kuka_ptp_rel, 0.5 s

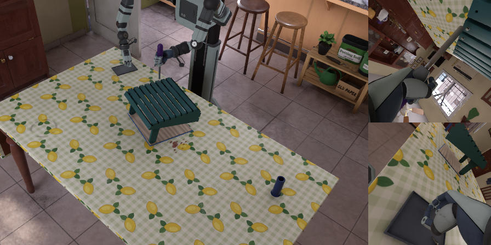R joints 111 11 -7 98 -30 -3 -69, 470 -197 28, -7 -12 -99, 48 86 -14, 0, tips 15 34 90, 16 44 91, 5 38 53, -8 37 47. L joints 134 14 -5 113 -48 48 -140, 630 209 317, 94 34 -9, -34 94 7, 0, tips 29 -53 87, 16 -30 59, 4 -29 58, -8 -27 54. Torso joints 740. Base. Camera 1823 1338 1449, -58 -44 -69, -65 75 7

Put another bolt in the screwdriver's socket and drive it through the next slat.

R: PTP_REL {A1 -3.50, A2 0.41, A3 -2.13, A4 -10.48, A5 -6.18, A6 -15.11, A7 -8.45}
L: SET_index({index_x 0.4, index_y 0.0, index_z 1.0})
